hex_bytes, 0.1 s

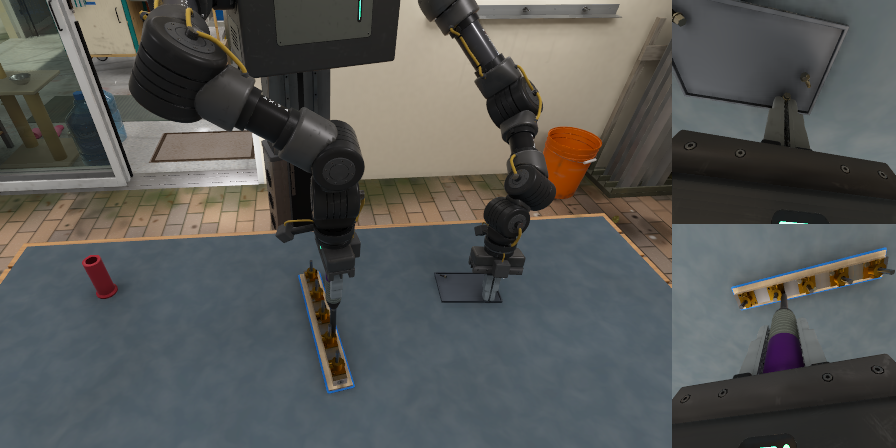R 2 590 531, 0 100 0, -25 0 97, 31. L 379 760 656, -1 97 -23, 100 -1 -5, 3. Camera 777, 1 64 77, 100 -1 0

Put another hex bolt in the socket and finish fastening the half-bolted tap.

7FE80181C800800800FF0800800800800800800FED
